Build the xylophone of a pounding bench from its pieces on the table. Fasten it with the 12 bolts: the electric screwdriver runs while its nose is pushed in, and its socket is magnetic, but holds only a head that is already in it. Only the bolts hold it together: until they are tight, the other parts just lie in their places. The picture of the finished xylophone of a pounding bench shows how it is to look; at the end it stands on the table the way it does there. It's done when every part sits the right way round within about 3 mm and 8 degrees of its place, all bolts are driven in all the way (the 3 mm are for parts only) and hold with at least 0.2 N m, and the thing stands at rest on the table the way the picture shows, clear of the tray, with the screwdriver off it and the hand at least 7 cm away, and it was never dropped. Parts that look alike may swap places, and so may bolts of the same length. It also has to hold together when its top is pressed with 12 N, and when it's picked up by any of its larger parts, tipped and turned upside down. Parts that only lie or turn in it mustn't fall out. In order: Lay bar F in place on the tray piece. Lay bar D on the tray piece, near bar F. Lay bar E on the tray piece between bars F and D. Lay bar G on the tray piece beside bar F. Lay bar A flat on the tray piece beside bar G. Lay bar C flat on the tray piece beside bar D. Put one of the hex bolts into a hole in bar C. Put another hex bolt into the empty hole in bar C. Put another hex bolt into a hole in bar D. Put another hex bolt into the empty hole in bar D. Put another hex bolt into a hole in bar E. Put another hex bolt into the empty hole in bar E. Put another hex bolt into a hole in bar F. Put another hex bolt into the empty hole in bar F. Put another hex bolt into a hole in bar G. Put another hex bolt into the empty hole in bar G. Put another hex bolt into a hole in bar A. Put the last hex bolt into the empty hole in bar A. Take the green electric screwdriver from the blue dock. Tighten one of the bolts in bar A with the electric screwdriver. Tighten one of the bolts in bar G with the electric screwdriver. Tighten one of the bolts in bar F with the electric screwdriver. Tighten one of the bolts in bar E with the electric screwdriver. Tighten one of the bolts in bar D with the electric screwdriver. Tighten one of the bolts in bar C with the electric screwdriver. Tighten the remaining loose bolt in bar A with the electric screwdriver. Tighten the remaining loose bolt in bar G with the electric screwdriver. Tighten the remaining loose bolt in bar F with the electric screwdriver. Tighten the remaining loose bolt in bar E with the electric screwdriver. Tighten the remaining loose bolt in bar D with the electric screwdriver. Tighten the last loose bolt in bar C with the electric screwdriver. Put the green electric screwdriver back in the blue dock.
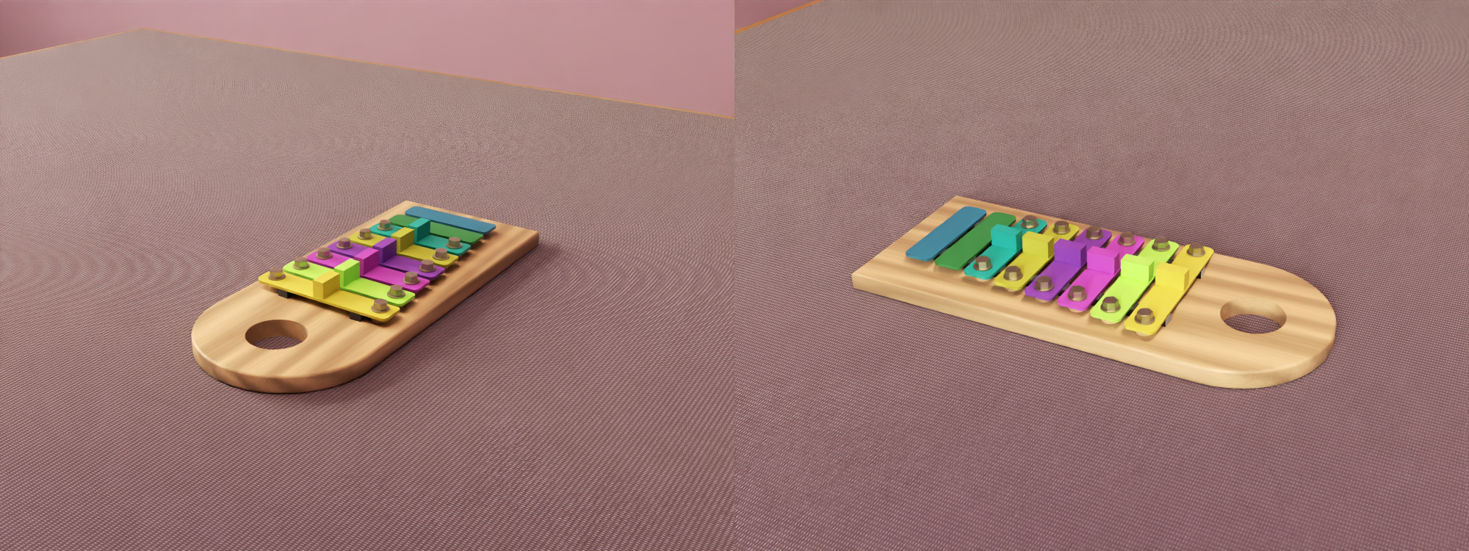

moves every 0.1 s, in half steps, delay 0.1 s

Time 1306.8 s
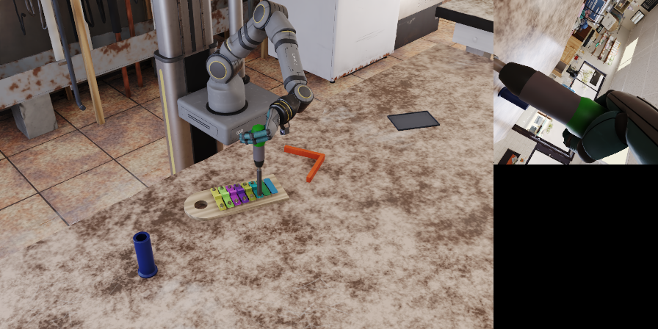C535 R492682544405520477520484403000t512536602i517540602m504536601e510646651

R496398502
R497460501
hold
hold
R498498499
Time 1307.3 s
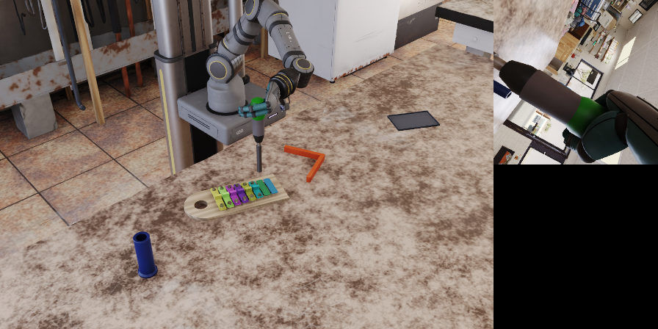C535 R492669545405519477520484403000t512537601i518540603m504536601e506642653

Ri498477485
hold
hold
hold
hold
hold
hold
hold
hold
hold
hold
hold
hold
Rt507518492
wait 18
R498502499
R490512497502500497500
R480526490503500495500
R465546484503500490500
